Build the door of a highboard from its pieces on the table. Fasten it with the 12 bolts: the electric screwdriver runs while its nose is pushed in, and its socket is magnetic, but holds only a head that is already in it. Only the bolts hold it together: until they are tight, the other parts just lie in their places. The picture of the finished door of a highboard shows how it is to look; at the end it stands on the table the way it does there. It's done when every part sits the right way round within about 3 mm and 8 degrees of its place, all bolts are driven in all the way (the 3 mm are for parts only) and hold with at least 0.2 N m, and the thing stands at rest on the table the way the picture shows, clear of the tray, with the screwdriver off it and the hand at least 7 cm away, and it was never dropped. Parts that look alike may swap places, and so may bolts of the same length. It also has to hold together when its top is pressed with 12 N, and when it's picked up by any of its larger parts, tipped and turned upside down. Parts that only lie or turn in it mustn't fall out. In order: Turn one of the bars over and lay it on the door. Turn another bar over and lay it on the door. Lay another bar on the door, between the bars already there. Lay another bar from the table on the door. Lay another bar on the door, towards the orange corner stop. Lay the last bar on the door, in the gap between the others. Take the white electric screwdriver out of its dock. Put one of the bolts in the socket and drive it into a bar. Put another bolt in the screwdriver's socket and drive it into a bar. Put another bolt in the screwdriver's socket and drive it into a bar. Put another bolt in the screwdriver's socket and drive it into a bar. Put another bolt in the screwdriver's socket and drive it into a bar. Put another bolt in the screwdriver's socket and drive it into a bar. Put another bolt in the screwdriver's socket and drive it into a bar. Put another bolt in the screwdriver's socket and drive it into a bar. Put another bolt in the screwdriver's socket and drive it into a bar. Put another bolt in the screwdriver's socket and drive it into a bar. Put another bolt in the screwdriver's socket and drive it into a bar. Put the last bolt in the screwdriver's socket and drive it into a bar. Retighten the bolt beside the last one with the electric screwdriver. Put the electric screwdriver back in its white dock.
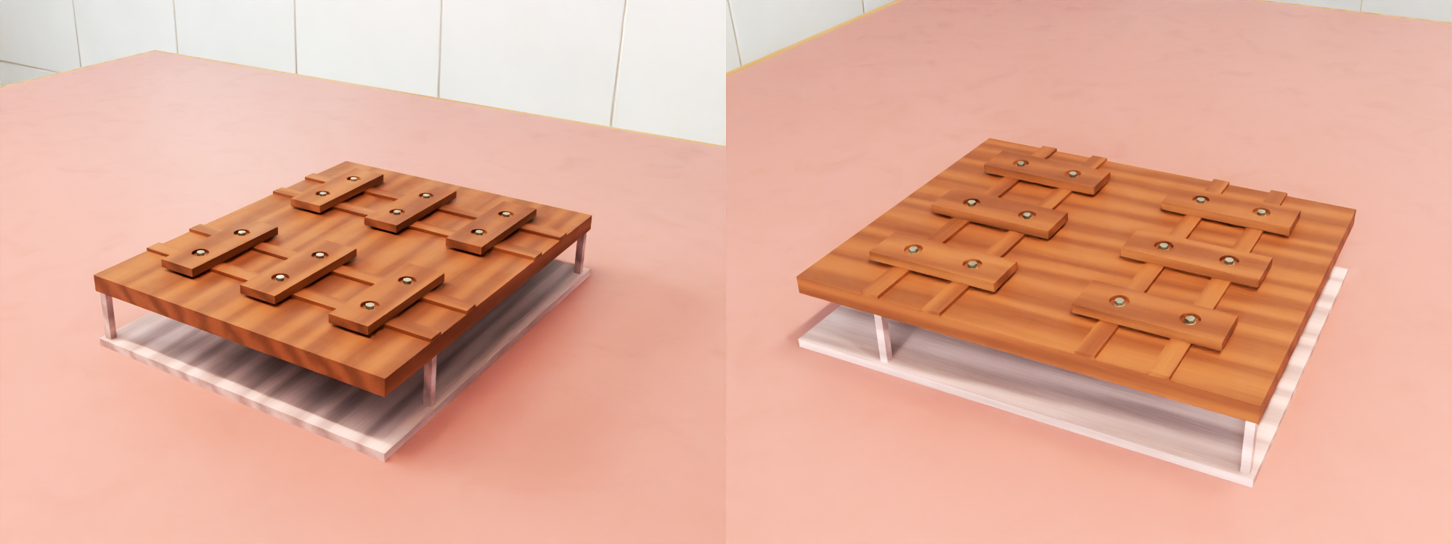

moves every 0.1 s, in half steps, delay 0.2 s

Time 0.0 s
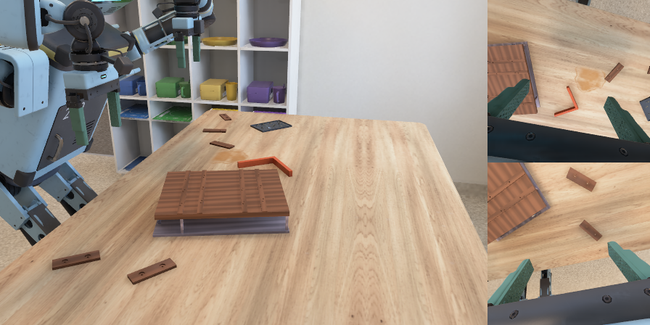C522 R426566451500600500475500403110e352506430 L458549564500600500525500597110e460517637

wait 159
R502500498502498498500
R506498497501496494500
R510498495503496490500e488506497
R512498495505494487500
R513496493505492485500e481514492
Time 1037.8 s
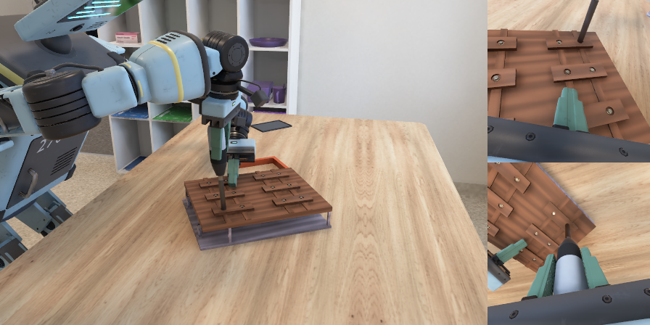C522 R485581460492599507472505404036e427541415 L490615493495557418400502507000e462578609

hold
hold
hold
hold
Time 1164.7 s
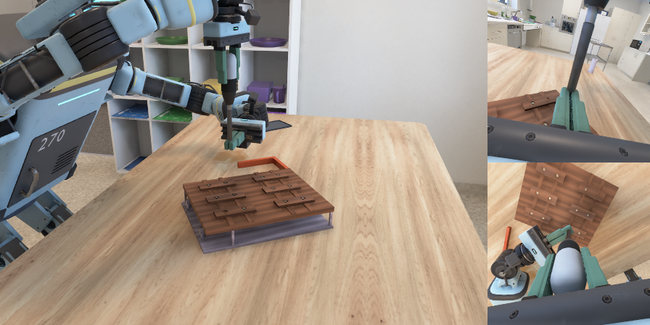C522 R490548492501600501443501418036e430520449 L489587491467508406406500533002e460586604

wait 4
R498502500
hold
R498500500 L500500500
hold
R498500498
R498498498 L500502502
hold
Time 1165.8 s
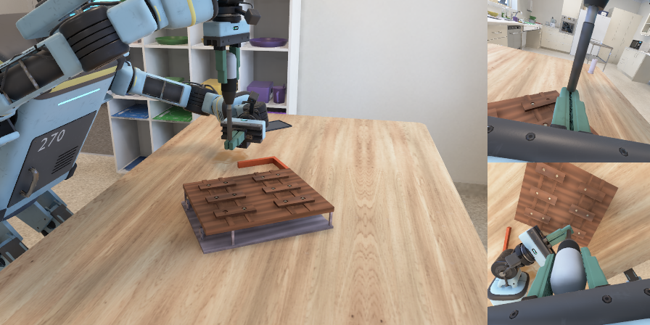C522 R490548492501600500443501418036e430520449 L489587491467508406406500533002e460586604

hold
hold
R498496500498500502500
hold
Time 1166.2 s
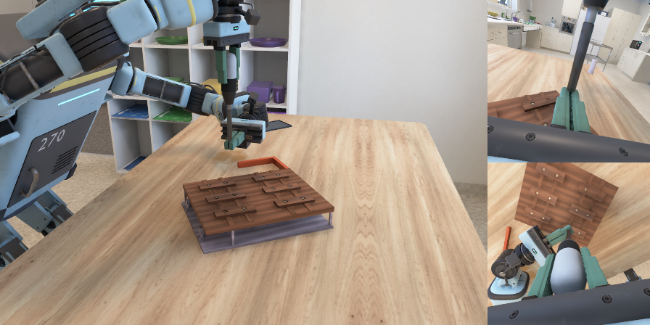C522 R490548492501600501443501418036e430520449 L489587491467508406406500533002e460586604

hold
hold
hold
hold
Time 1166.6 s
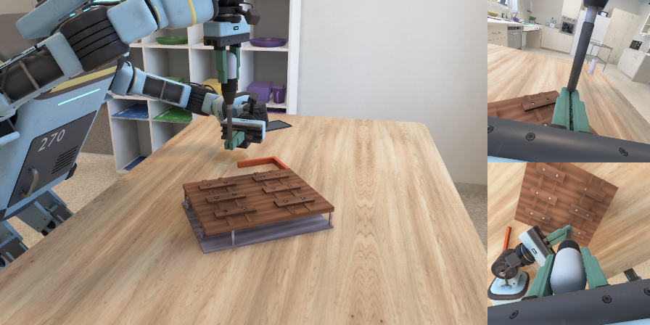C522 R490548492501600500443501418036e430520450 L489587491467507406406500533002e460586604

hold
R498496498 L500504500
hold
R498494498
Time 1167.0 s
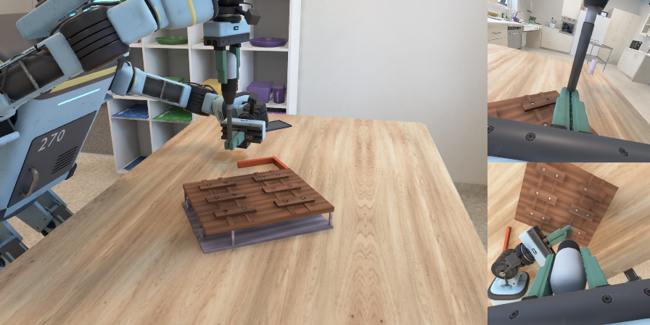C522 R490548492501600501443501418036e430520450 L489587491467507406406500533001e460586604

L500502502
R500496502 L500502500
R500496502
hold
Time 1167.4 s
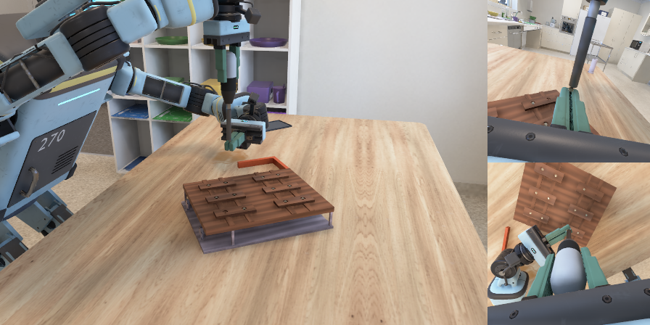C522 R489547492500600500443500418036e430519451 L489588491467508406406500533002e460587604

hold
hold
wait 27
R504492496
R507486493
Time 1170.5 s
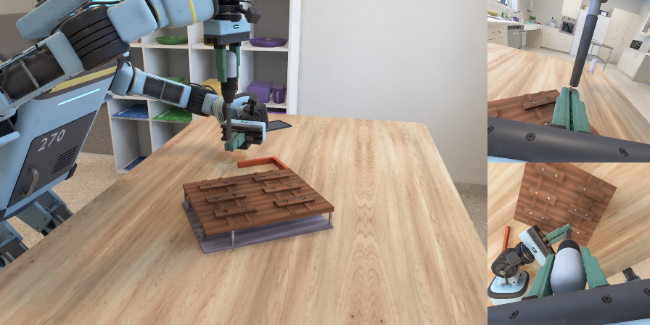C522 R489547492500600500443500418036e430519451 L489588491467508406406500533002e460587604

R507484493
R507486491
R505490493
R502496498500498500500
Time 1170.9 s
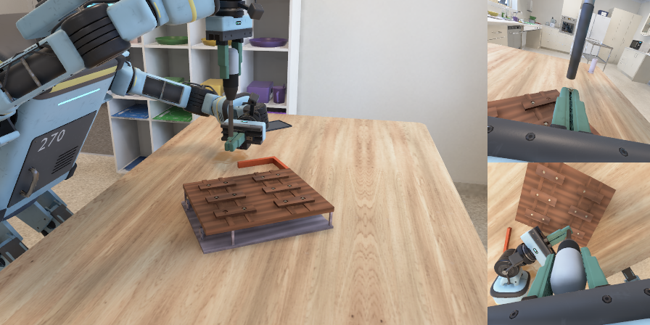C522 R491544491500600500443500418036e430518454 L489588491467508406406500533002e460587604

hold
hold
R500498500
hold
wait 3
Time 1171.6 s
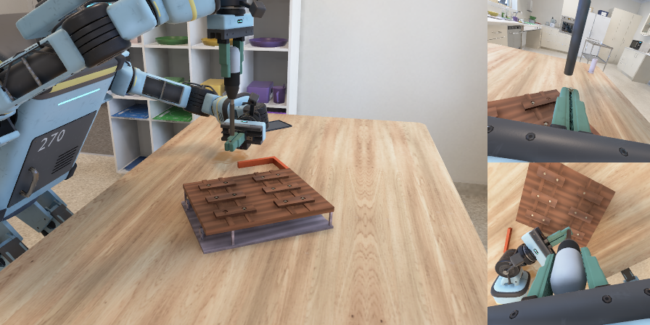C522 R492544490500600500443500418036e430518454 L489588491467508406406500533002e460587604

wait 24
R500498500
hold
R500498500498500498500
hold
hold
R500498502
hold
hold
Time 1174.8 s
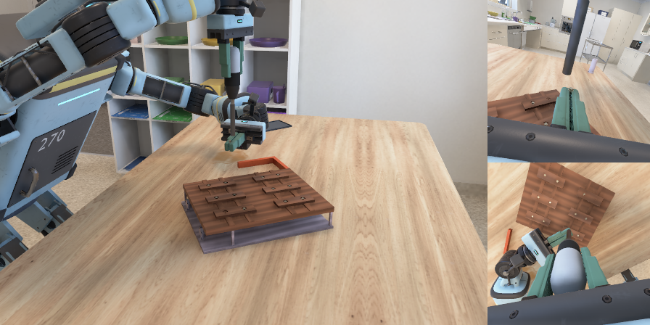C522 R492544490501600499443500418036e430518454 L489588491467508406406500533002e460587604

hold
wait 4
L500500500500500500509
hold
hold
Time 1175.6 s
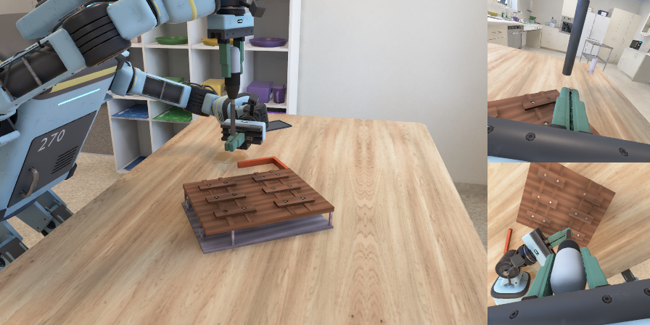C522 R492544491501600499443500418036e430518455 L489588491467508406406500533002e460587604

hold
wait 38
R496500502
R494502505
R495504507
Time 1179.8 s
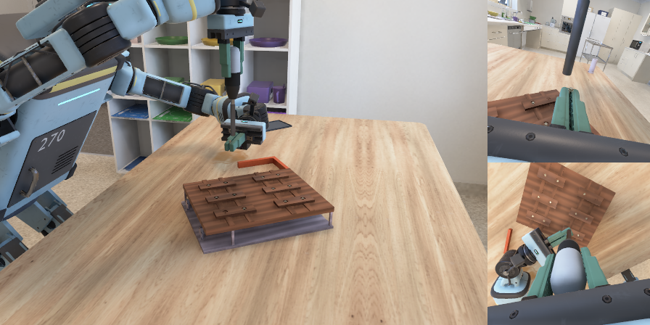C522 R492544491501600499443500418036e430518454 L489588491467508406406500533003e460587604

R493504509
R493504509
R495504507
R496504502
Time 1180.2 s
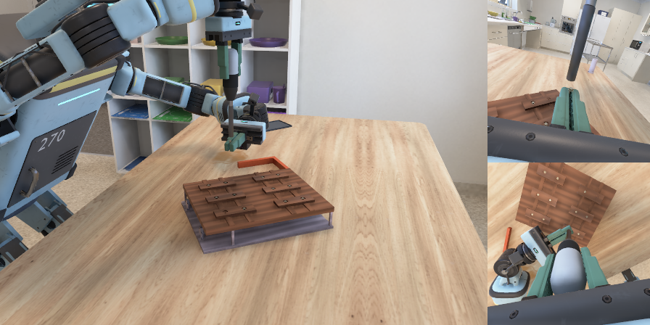C522 R490545492501600499443500418036e430519453 L489588491467508406406500533003e460587604

R498502500
hold
hold
R500498500
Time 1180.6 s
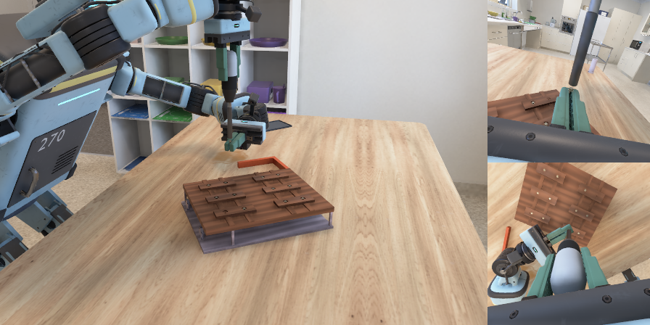C522 R490546493501600499443500418036e430519452 L489588491467508406406500533003e460587604

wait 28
R500500500
R500502500
R500504500
R500504500
R500506500
R500506500
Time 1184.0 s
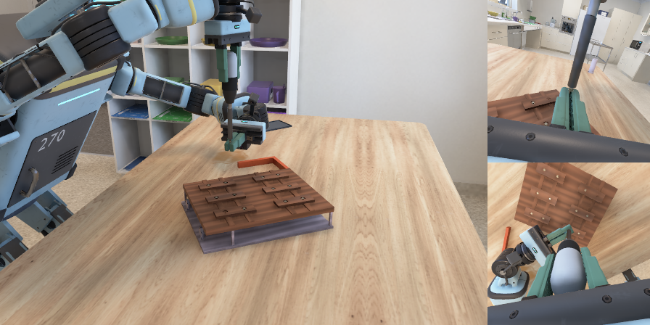C522 R490547493501600499443500418036e430520452 L489588491467508406406500533003e460587604

R500506500
R500504500
R500506500
R500508500
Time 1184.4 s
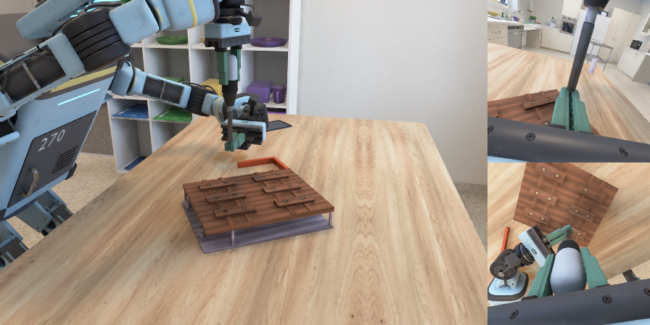C522 R490549493501600499443500418036e431520451 L489588491467508406406500533003e460587604

R500508500
R500506500 L500496500498500500509
R500506500
hold
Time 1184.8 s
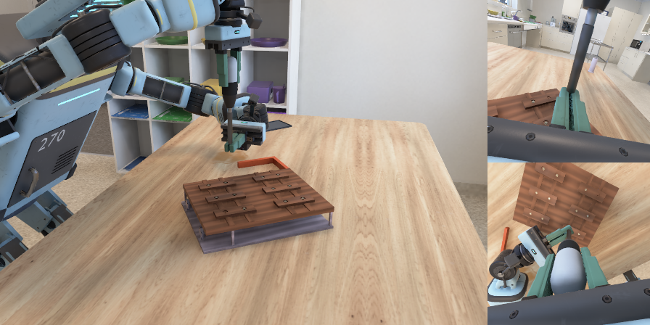C522 R490550493501600499443500418036e431521450 L489589491467508406406500533003e460587604

L498494500
hold
hold
R500502500
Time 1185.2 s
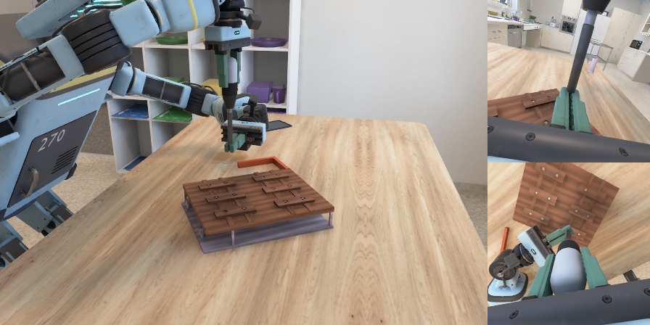C522 R490550493500600499444500417036e431521450 L489588491467508406406500533003e460587604

L500494500
L500496500
hold
hold
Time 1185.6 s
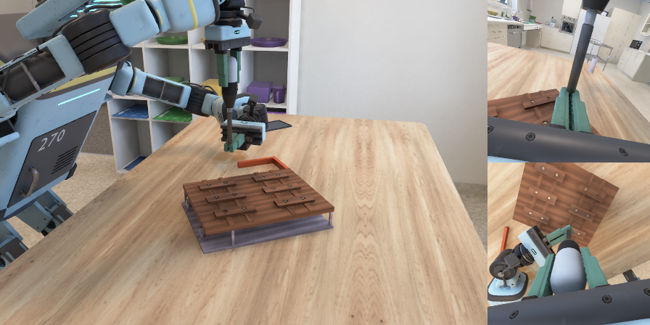C522 R490550493501600500444500417036e431521450 L489588491467508406406500533003e460587604

hold
hold
hold
hold
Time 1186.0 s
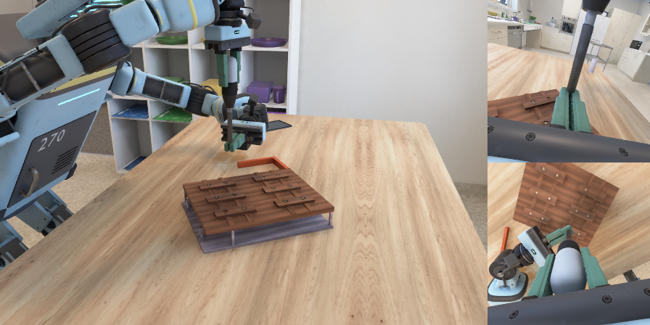C522 R490550493501600499444500417036e431521450 L489588491467508406406500533003e460587604

hold
hold
hold
hold
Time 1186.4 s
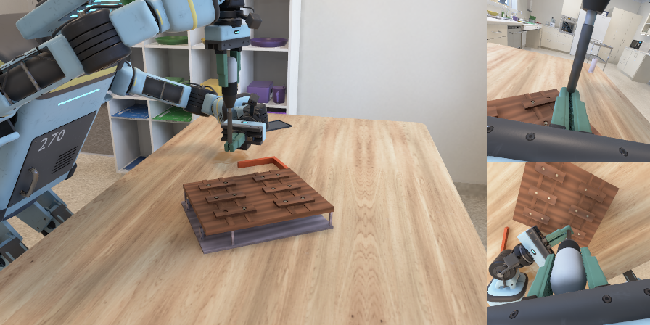C522 R490550493501600499444500417036e431521450 L489588491467508406406500533003e460587604

hold
hold
hold
hold
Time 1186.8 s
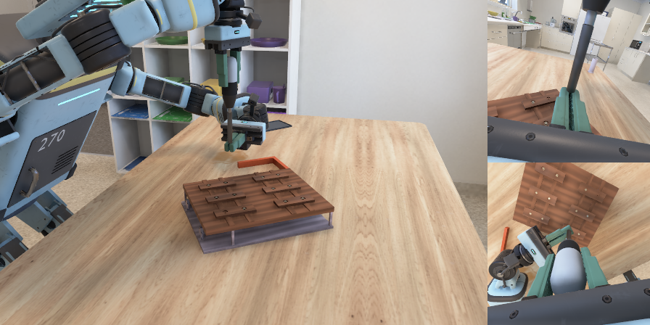C522 R490550493500600499444500417036e431521450 L489588491467508406406500533003e460587604

hold
hold
hold
hold
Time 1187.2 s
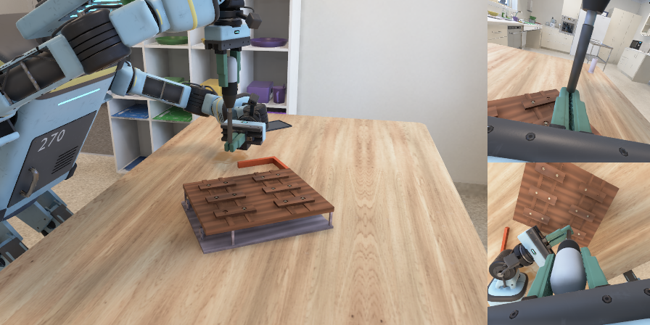C522 R490550493501600499444500417036e431521450 L489588491467508406406500533003e460587604

hold
hold
hold
hold
